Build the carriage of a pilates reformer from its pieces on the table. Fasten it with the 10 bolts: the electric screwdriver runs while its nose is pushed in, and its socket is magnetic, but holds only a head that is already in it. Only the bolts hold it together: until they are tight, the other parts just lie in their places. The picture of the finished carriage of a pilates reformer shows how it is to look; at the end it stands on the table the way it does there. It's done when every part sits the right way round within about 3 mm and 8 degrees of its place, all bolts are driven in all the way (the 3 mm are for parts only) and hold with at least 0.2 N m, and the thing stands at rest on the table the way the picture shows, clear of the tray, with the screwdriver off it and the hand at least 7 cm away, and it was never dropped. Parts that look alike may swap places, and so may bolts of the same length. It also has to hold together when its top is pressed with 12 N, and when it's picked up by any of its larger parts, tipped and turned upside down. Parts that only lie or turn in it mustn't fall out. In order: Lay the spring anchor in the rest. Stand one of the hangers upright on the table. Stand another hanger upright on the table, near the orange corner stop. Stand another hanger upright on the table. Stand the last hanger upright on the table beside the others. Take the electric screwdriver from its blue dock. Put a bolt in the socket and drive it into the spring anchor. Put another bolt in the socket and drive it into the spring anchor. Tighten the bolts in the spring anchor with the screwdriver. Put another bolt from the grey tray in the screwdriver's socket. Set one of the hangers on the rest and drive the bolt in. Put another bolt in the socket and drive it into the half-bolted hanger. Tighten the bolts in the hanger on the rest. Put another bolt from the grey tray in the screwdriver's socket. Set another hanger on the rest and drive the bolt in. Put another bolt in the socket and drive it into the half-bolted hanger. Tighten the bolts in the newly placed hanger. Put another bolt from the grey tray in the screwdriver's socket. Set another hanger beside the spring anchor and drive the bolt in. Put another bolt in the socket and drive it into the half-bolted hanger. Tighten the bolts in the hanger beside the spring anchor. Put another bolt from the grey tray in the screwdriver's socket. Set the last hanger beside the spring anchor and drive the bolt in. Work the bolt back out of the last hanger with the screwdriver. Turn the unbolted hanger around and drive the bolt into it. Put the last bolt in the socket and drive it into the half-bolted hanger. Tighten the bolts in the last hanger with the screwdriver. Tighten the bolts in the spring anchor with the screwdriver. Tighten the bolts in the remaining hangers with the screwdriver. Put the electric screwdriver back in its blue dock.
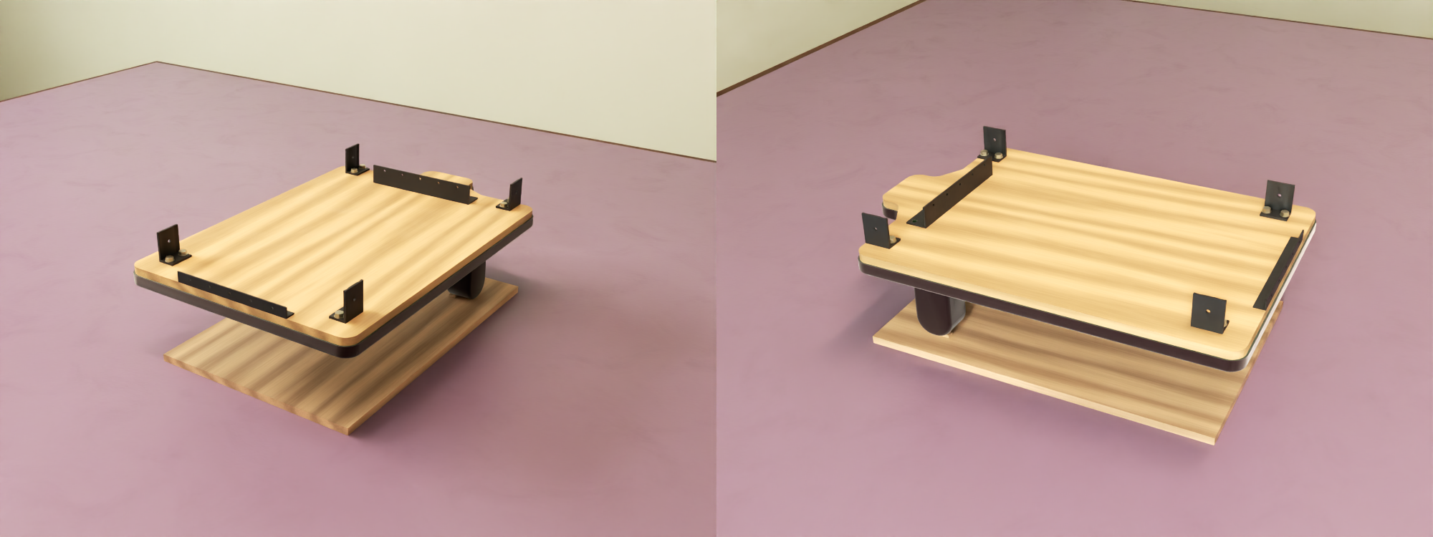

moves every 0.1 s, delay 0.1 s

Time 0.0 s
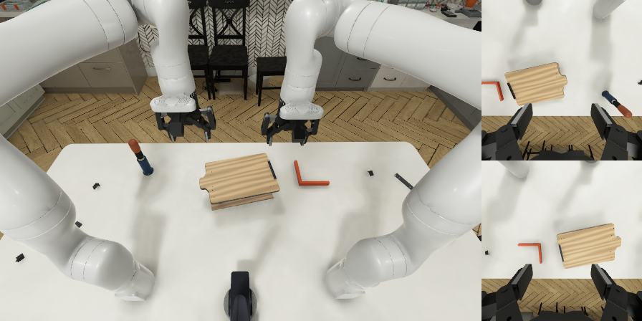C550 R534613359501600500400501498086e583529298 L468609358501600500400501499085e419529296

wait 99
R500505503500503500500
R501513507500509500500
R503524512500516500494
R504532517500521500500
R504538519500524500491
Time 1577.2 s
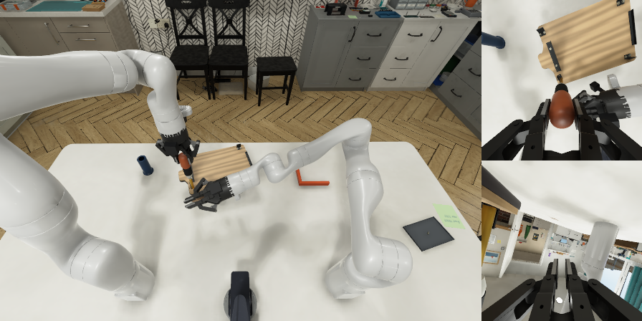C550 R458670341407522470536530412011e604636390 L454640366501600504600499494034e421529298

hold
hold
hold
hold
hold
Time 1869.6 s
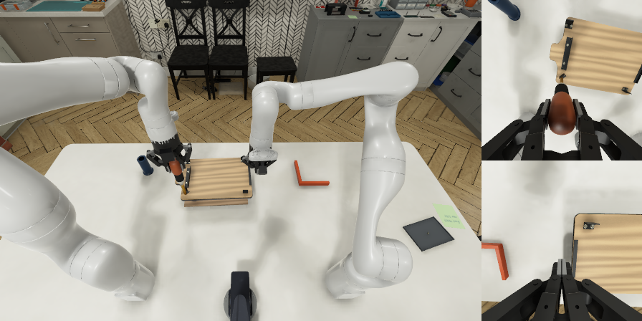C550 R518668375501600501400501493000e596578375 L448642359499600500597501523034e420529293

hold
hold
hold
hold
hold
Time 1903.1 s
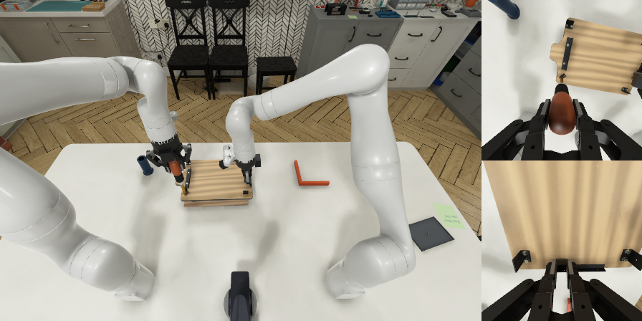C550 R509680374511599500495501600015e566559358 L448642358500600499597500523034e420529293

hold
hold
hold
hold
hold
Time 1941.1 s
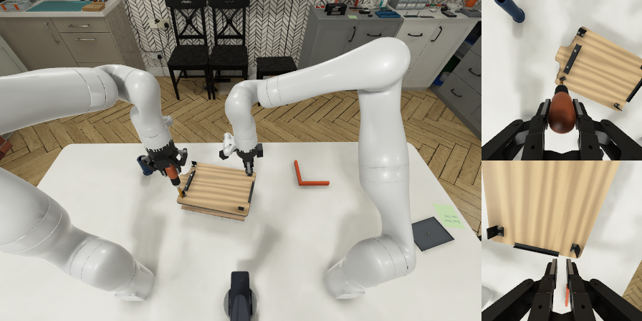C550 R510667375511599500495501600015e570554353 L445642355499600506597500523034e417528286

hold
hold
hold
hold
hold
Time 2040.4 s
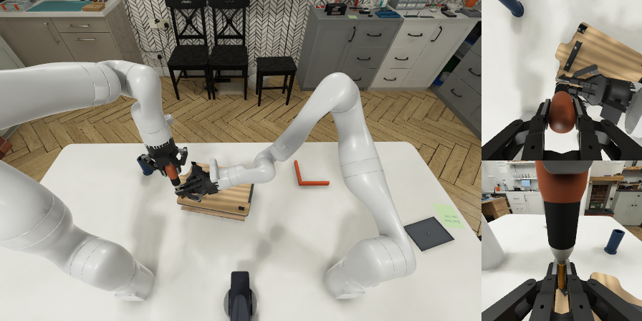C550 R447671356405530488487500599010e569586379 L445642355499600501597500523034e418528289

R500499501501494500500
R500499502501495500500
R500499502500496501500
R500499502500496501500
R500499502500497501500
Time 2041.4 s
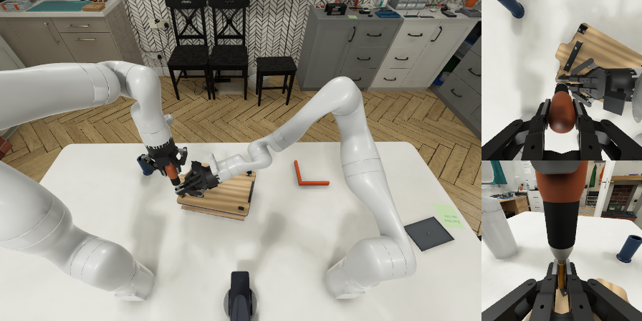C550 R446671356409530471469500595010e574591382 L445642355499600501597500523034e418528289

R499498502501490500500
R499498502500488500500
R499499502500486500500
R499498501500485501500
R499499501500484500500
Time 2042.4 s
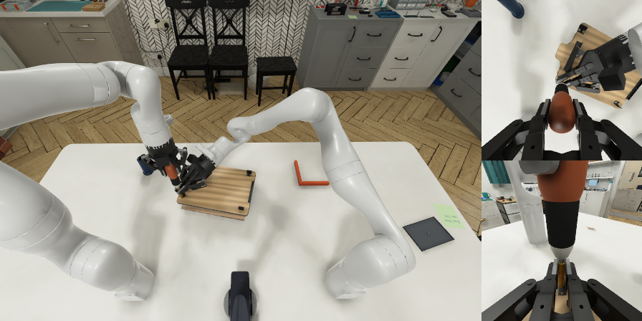C550 R446671357432530433430500571010e553596380 L445642355499600502597500523034e418528288

hold
hold
R499499501500500500500
hold
hold
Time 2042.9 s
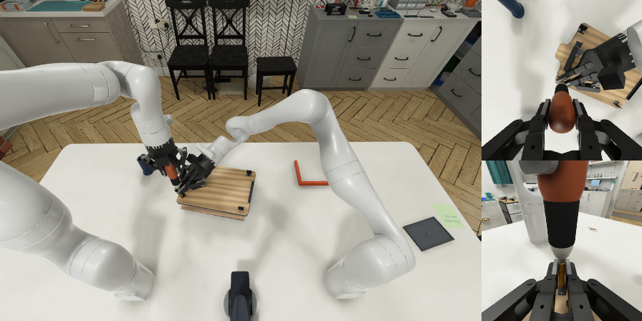C550 R446671357434530431428500569010e552597380 L445642355499600501597500523034e418528289

hold
hold
hold
R499499501500501500516
hold
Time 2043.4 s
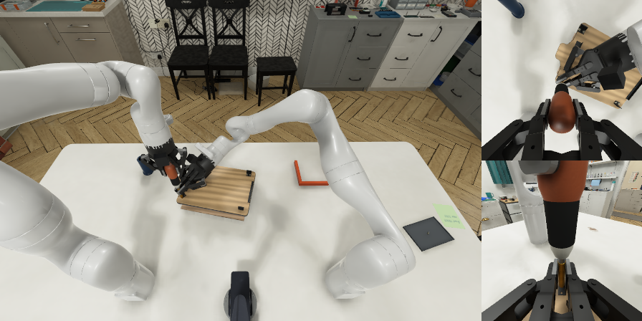C550 R446671357434530431428500569010e551597380 L445642355499600501597500523034e418528289

hold
R500499501500500500500
hold
hold
hold
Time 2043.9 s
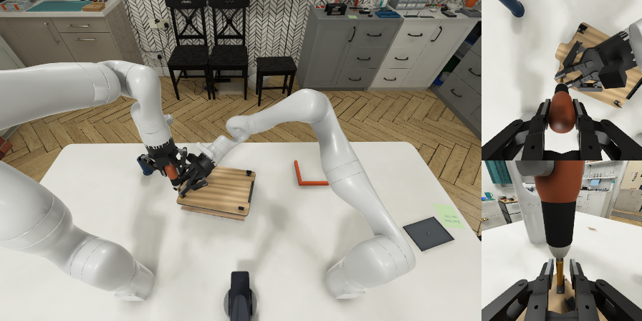C550 R446671357433530432428500570026e552597380 L445642355499600501597500523034e418528289

hold
hold
hold
hold
hold
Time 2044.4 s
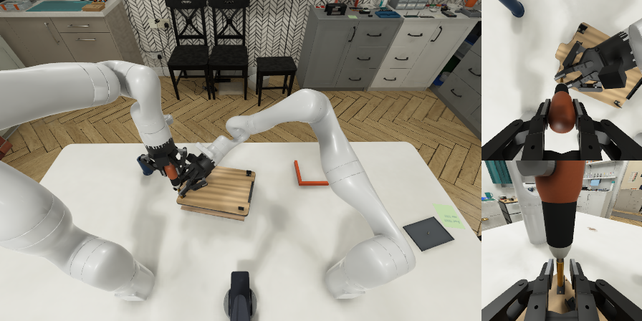C550 R446671357433530432428500570026e552597380 L445642355499600501597500523034e418528289

hold
hold
hold
hold
hold
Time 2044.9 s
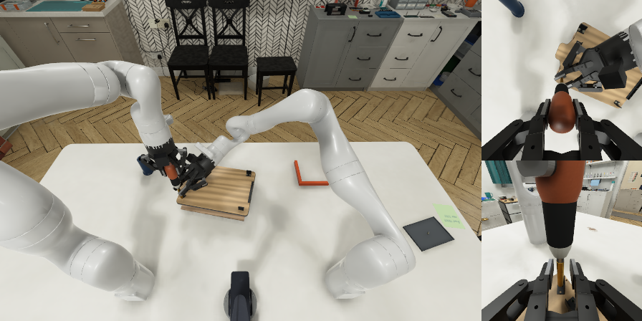C550 R446671357433530432428500570026e552597380 L445642355499600501597500523034e418528289

R499500500500501500500
R499500500500504500500
R500499500500509500500
R500499501500513501500
R500500500500516501500e529487503
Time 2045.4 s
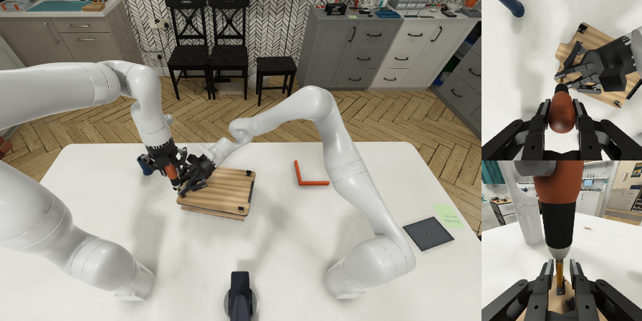C550 R446671357428530438435500576026e554595380 L445642355499600501597500523034e418528289

R501500500500518500500
R501500500500518499500
R501500500500517500500
R501500500500515500500
R501501500500512500500e525510508
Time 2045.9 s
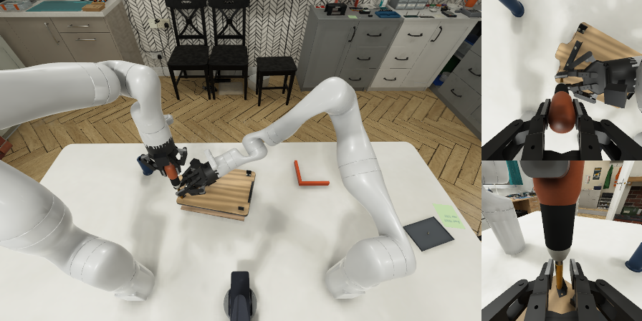C550 R446671357412530462460499592026e569590381 L445642355499600501597500523034e418528289

R501499500500509500500
R501500500500508500500
R501500500500507500500e515512506
R501501499500505499500
R500500500500504500500e506505502
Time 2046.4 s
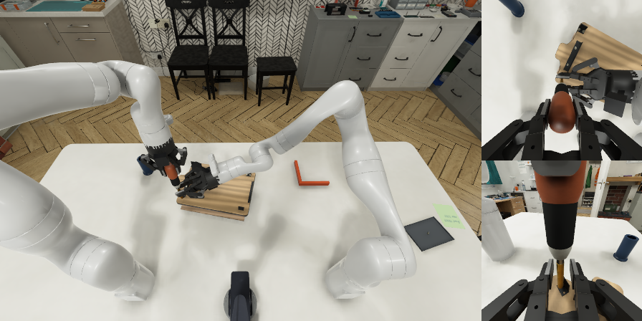C550 R446671356408530476475500597026e578596385 L445642355499600501597500523034e418528289

R499499500500504500500
R500501500500504500500
R500499500500505500500
R500500500500505500500e492490496
R500499499500506500500
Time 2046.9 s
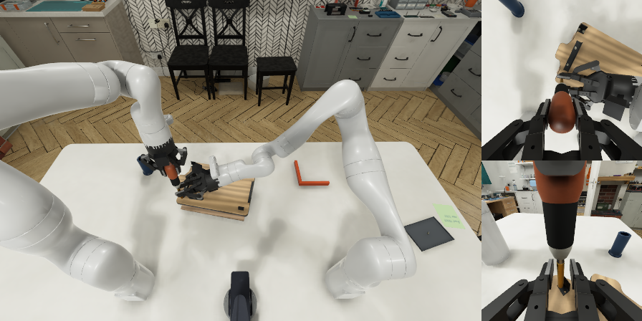C550 R447671356406530483482500598026e578595384 L445642355499600501597500523034e418528289

R500500500500507500500
R499499499500507500500
R500501501500508500500
R500500499500510500500
R500500500500512500500
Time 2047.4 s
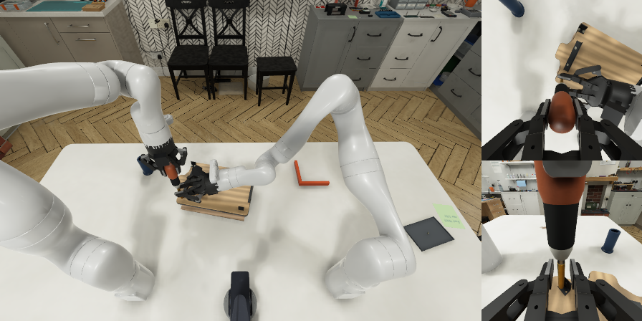C550 R447671356405530495495500600026e570588380 L445642355499600501597500523034e418528289

R499499500501512500500
R500501500501513500500
R500500499500514500500
R499500499500515500500
R498499500500515500500
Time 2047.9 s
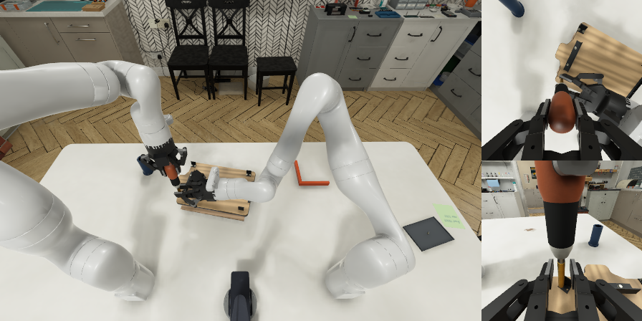C550 R447671356406530517518500598026e554583374 L445642355499600501597500523034e418528289

R499500499500516500500
R499500500500516500500
R499501498500516500500
R499500499501517500500e458511480
R499500498500518500500
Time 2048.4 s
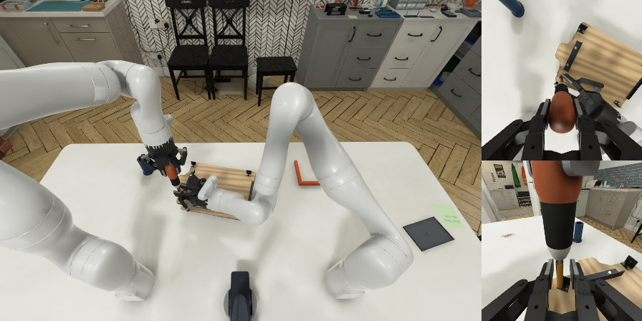C550 R447671356415531542544500590026e535584365 L445642355499600501597500523034e418528289

R498500499500518501500
R498500498500518501500
R498500498500518500500
R498499499500519500500
R498500499500519501500e471514477
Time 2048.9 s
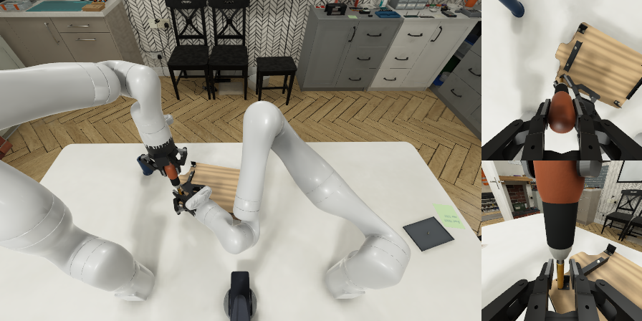C550 R447671355432531567570499571026e516588353 L445642355499600501597500523034e418528289

R499501498500517501500
R499500498500514500500
R499500499500510500500e485502482
R499500499500506500500
R499499500
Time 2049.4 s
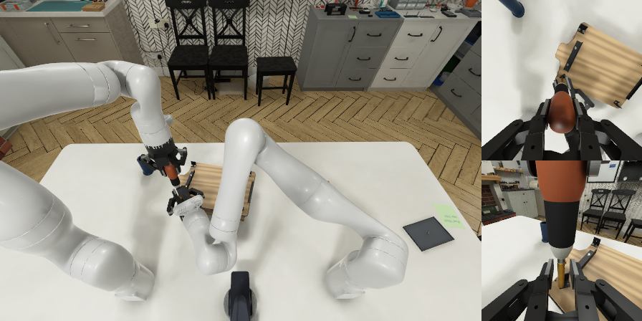C550 R447671355451530581585499552026e505593343 L445642355499600501597500523034e418528289

hold
hold
hold
hold
hold
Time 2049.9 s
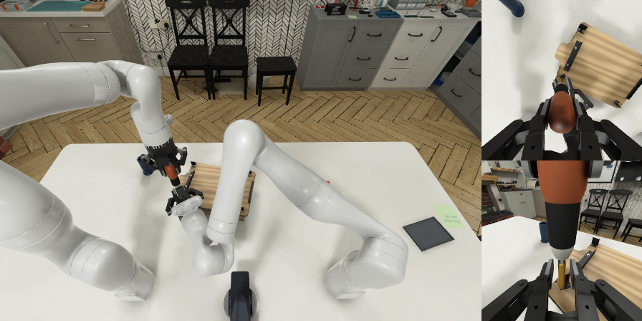C550 R446671355451530582586499551026e504592342 L445642355499600501597501523034e418528289

hold
hold
hold
hold
hold
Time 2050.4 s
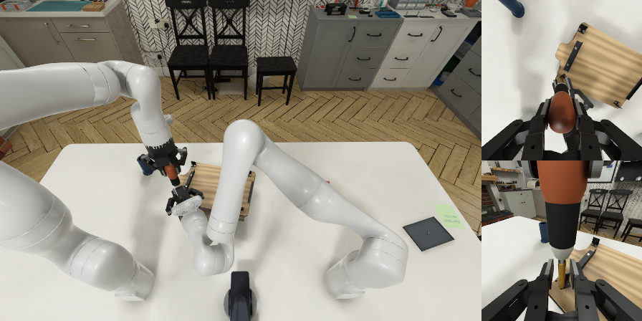C550 R446671355451530582586499551026e504593342 L445642355499600501597500523034e418528289

hold
hold
hold
hold
hold
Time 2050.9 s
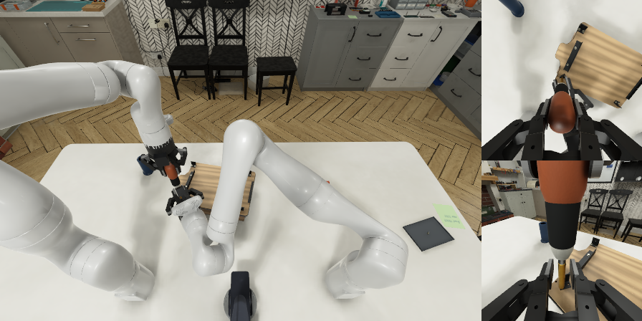C550 R446671355451530582586499551026e504593342 L445642355499600501597500523034e418528289

hold
hold
hold
R500500500500500501474
hold
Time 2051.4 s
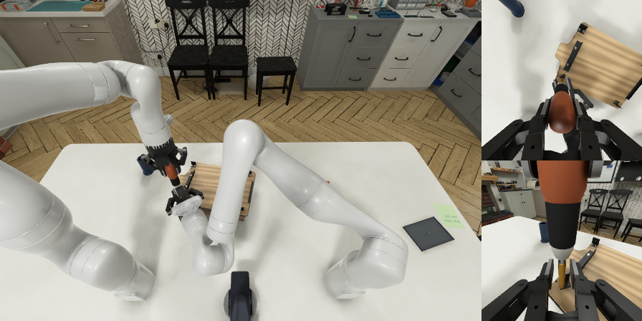C550 R446671355451530582586499551026e504593342 L445642355499600501597500523034e418528289

hold
hold
hold
hold
R500500500500498500500
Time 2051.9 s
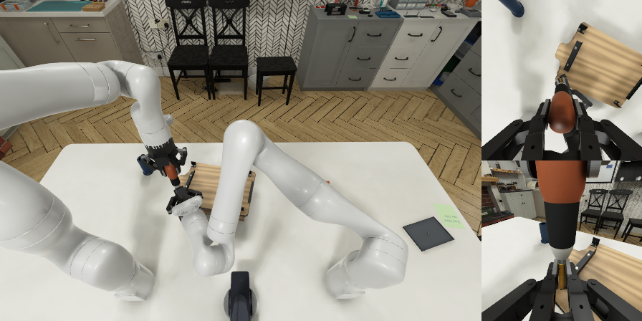C550 R446671355451530582586500551010e504593342 L445642355499600501597500523034e418528289

R500500501500495500500
R500500501500491500500
R500500501500487499500
R500500501500484499500
R500500500500483500500
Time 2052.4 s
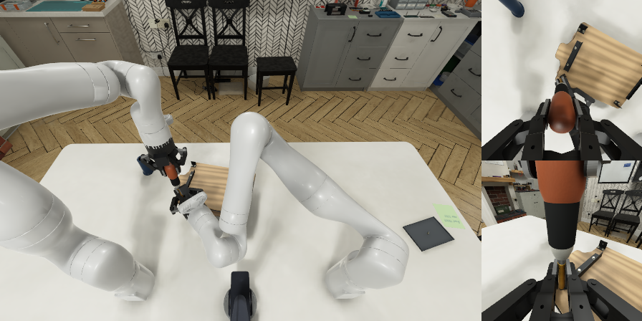C550 R446671355439530573577499564010e509590346 L445642355500600501597500523034e418528289

R500500500500483499500e529490524
R500500500500483499500
R500500500500483499500
R500499500500484500500
R500499500500485500500
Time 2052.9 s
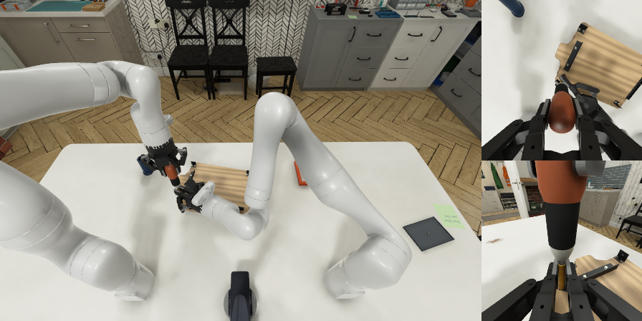C550 R446671355419530550552500585010e524585358 L445642355500600501597500523034e418528289

R500500500500485499500
R501500500500485499500
R501500500500485500500
R501499501500485500500
R501499501500486500500
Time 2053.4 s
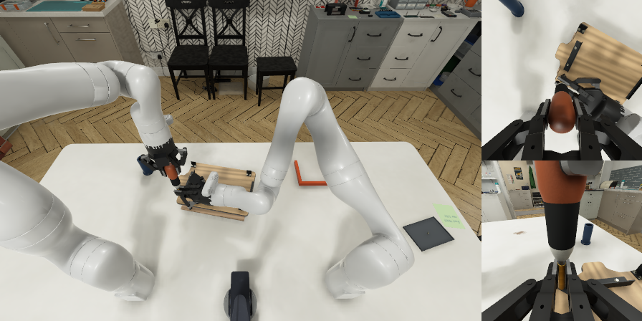C550 R446671355408530525526500597010e543582368 L445642355500600501597500523034e418528289

R501500501500486500500
R500500501500486499500
R500500501500487499500
R501499501501489500500
R501499500501489500500e529514514
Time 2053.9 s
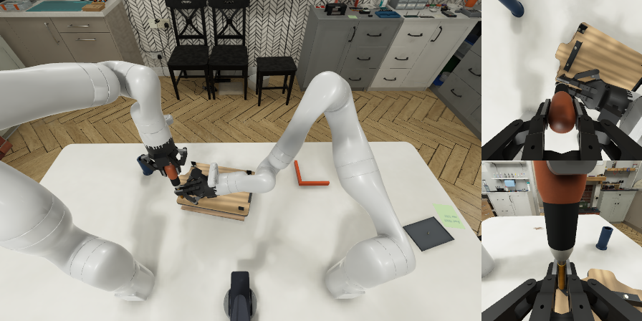C550 R446671356405530501501500600010e561583376 L445642355500600501597500523034e418528289

R500499500500490500500
R500499501500491500500
R500499501500492501500
R501500501500493501500
R501500501500494500500
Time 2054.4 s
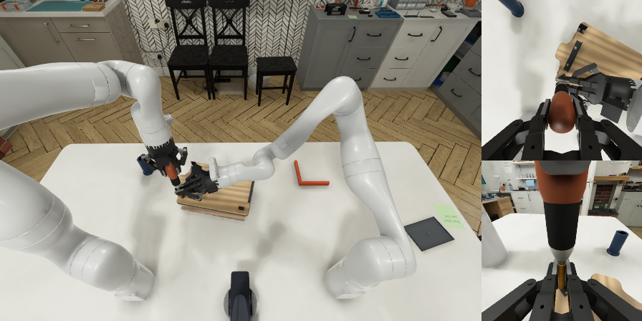C550 R446671356406530486485500599010e574591382 L445642355499600501597500523034e418528289

R501500502500495500500
R500499502500496501500
R500499502500497501500
R500499502500497500500
R500499502500496500500e501501501
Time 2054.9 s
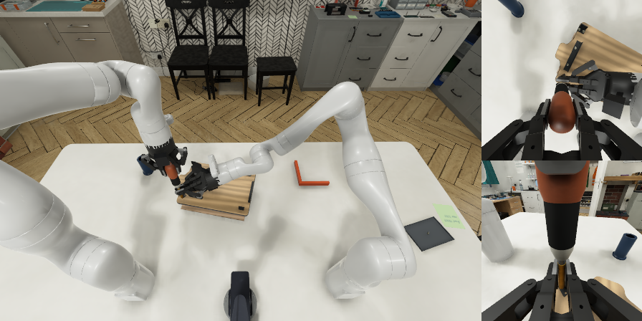C550 R446671356408530477475500597010e580598385 L445642355499600501597500523034e418528289

R500499502500495500500
R500499501500495501500
R500499501500494501500
R500499501501492500500
R499499501501488500500
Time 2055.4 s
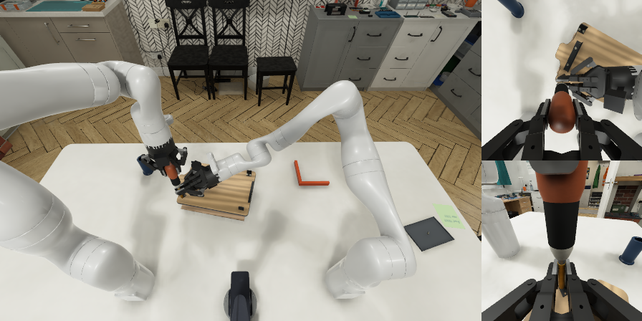C550 R446671356410530467465500594010e577596384 L445642355500600501597500523034e418528289

R499499501500486500500
R499499501500485500500
R499499501501484500500e474506497
R499499502500483500500
R499499501500484500500
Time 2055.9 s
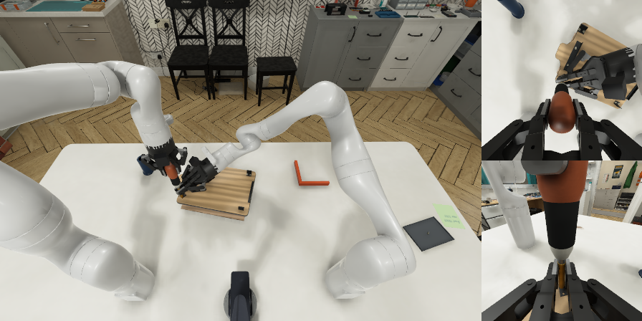C550 R446671356423530444441500581010e564593381 L445642355499600502597500523034e418528288

R499499501500488500500
R499499501500492500500
R499499501500496500500
hold
hold
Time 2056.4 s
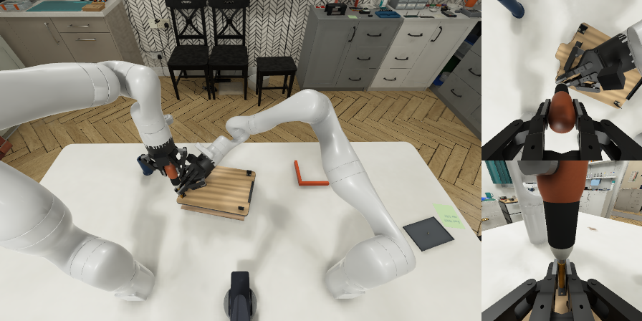C550 R446671356434530432428500569010e554598381 L445642355499600501597500523034e418528289

hold
hold
hold
hold
hold
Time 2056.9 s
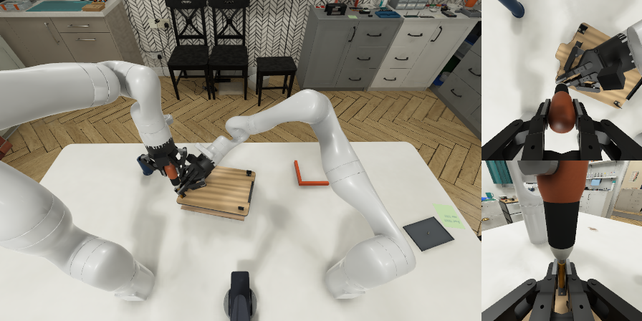C550 R446671356434530432428500569010e553599381 L445642355499600501597500523034e418528289

R500499501500500501516
hold
hold
hold
hold
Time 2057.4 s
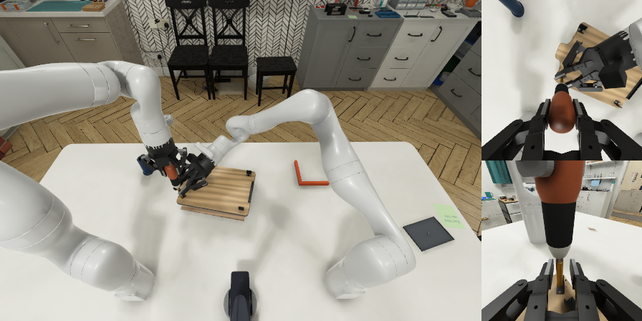C550 R446671357434530432428499570026e554599381 L445642355499600501597500523034e418528289

hold
hold
hold
hold
hold
